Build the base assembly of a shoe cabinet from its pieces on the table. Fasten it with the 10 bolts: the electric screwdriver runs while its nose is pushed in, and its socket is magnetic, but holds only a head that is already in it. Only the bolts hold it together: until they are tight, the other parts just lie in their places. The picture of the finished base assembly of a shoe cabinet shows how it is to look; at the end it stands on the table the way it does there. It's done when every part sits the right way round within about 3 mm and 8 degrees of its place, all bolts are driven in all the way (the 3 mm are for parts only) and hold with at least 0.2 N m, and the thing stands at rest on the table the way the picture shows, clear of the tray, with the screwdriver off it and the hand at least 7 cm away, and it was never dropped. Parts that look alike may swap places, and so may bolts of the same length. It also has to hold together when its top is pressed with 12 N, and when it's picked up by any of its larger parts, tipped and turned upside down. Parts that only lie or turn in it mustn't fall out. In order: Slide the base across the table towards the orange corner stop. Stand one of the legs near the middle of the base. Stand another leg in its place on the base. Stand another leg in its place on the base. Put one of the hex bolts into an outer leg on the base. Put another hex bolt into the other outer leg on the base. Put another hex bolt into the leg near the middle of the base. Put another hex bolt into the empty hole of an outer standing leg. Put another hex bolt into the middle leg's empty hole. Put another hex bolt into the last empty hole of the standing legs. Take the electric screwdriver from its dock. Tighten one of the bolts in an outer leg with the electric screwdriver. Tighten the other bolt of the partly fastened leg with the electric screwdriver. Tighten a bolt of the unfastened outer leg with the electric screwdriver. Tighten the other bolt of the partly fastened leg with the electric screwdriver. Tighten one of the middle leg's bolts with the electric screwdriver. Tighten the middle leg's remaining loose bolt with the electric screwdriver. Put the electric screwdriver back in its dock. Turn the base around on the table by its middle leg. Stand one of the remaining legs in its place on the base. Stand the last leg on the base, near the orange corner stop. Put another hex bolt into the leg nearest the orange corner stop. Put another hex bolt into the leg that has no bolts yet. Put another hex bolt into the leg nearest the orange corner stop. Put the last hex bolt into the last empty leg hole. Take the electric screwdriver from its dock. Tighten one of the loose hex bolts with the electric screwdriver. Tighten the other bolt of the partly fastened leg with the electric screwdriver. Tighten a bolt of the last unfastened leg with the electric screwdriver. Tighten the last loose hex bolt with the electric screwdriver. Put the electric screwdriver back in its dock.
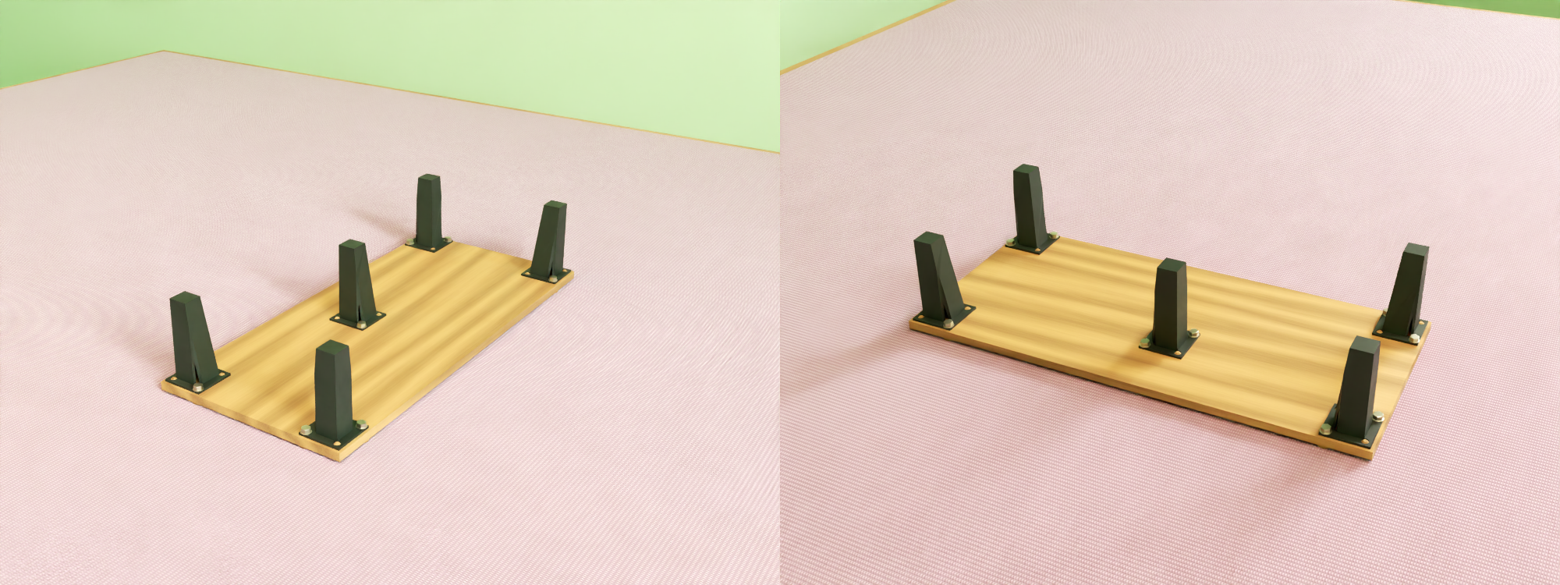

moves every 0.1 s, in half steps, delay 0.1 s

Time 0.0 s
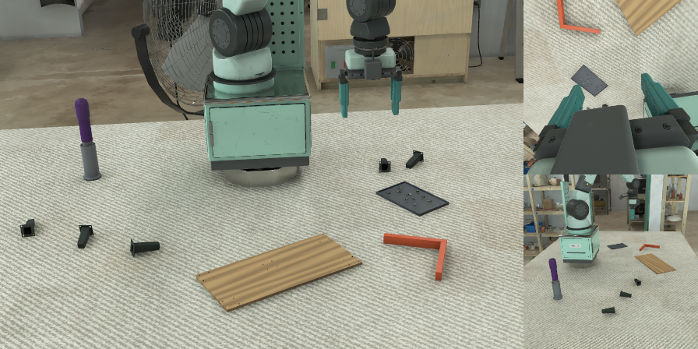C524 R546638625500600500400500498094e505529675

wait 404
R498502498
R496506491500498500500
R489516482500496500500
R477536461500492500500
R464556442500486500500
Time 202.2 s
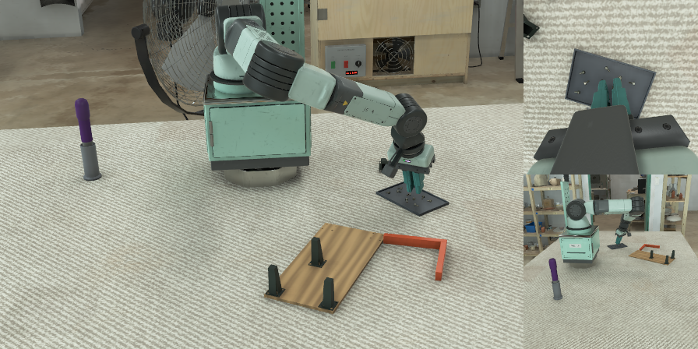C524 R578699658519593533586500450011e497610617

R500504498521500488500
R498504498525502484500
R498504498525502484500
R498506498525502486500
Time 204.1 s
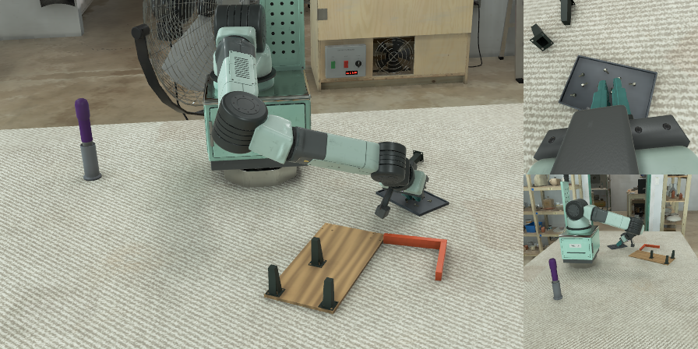C524 R578702657539566564586500448011e478637619

hold
hold
hold
hold
hold
hold
hold
hold
hold
hold
R500500500500500500497
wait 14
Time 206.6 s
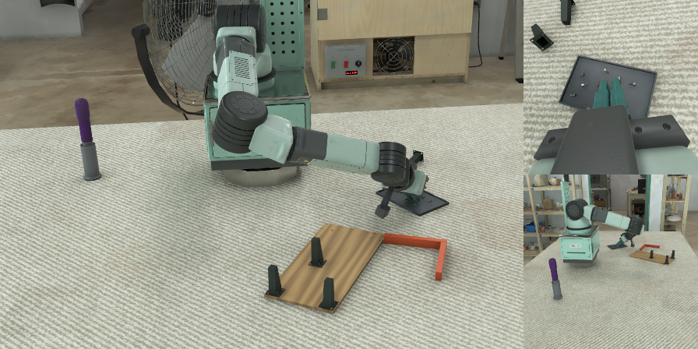C524 R578702657539566564586500448007e478637619

hold
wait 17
R500496500
R500486500
R499476496498502500500
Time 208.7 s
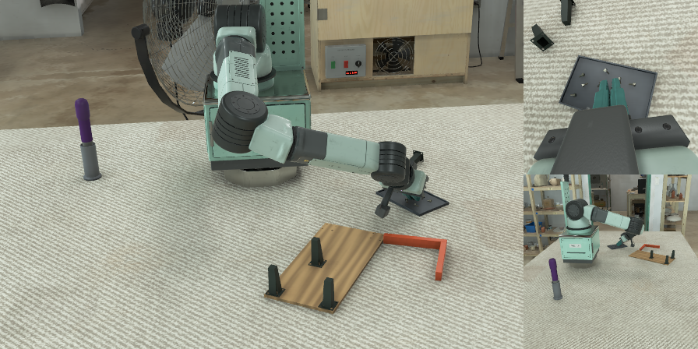C524 R578702658539566564586500448007e478637619

R496472489498504502500
R489474473493506505500
R478482445486514510500
R467490418479520512500
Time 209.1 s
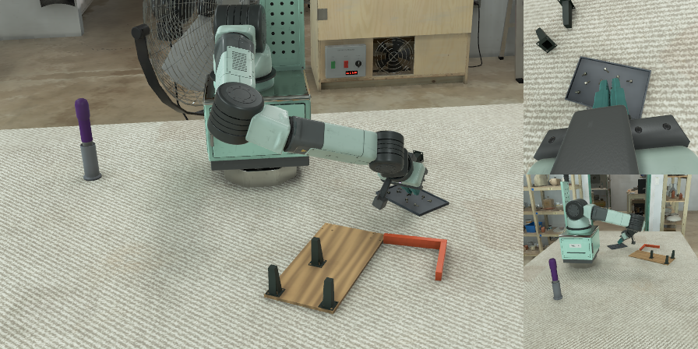C524 R576697654539570560584500445007e477631617

R461492405477524516500e471430492
R458490398474524520500
R453492393476524522500
R453492395476524522500e490430500
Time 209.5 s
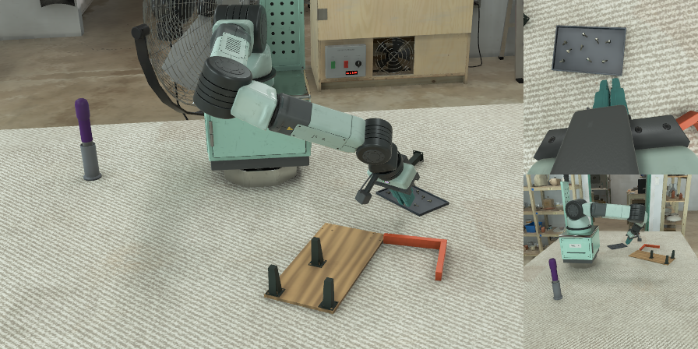C524 R568695634538583541573499432007e471617616

R454492390477524524500
R454492388477524524500
R450494387479524527500
R445494390481522527500e514460503
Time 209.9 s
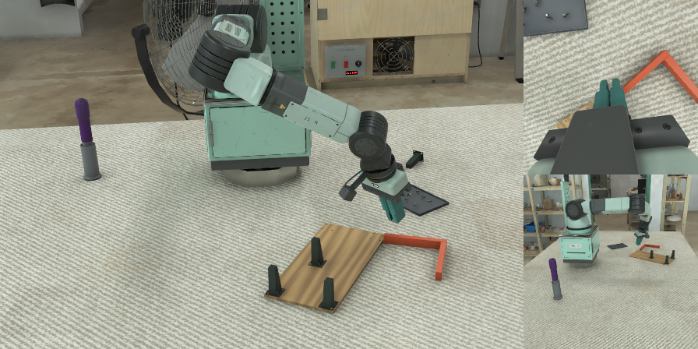C524 R558694612529593521561499421007e470603616

R445494394483520527500
R443494392483520527500
R443492392483520527500
R445492394487518528500e531496500
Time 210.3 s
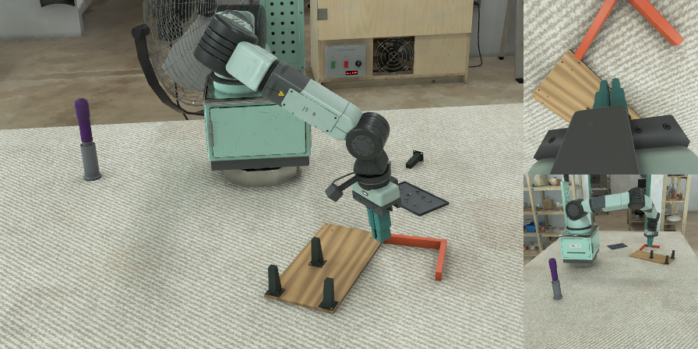C524 R547692589512599506549499413007e474596616

R445492394487518528500
R442494396489516528500
R442490396489516526500
R445496404491514525500
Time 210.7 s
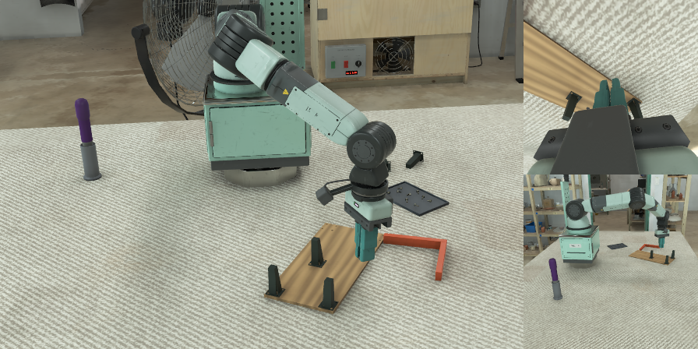C524 R535691568493600497538500407007e481596616

R453512428492510519500
R462530452495506513500e523548498
R472546474
R478550490
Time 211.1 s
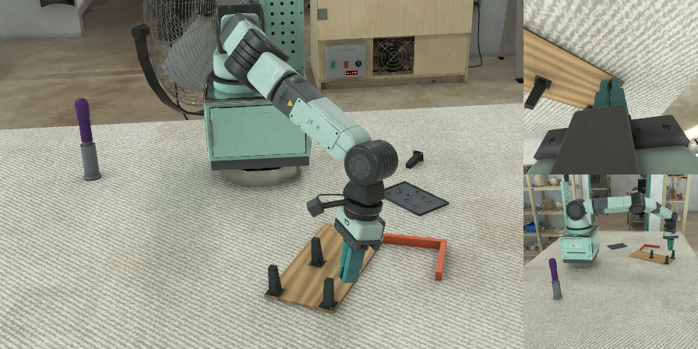C524 R526694554481598494531501405007e489604616

R487538495
R492522499
R498508500
hold
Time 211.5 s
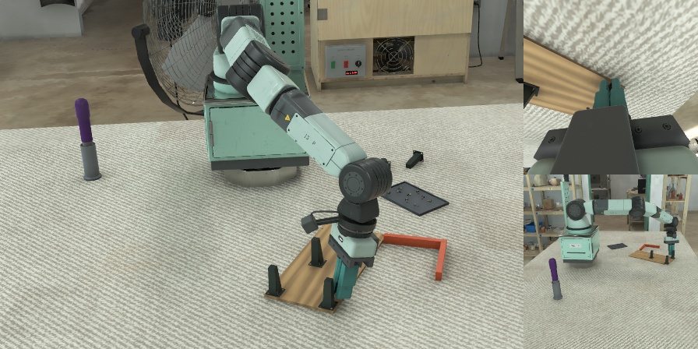C524 R524700553481598494532500405007e489610616

hold
hold
R500500500
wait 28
R500502500
R498506500
R498508500
R498506500
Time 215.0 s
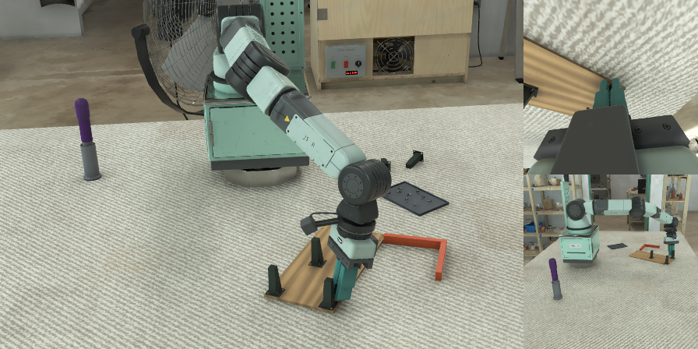C524 R523701553481598494532500405007e489610616

R500506500
hold
R500506500
R500504500
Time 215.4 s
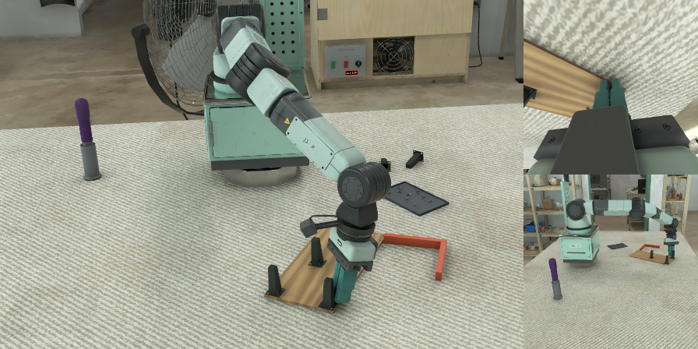C524 R523702553481598494531500405007e489611616

R502506500
hold
R500504500
R500504500
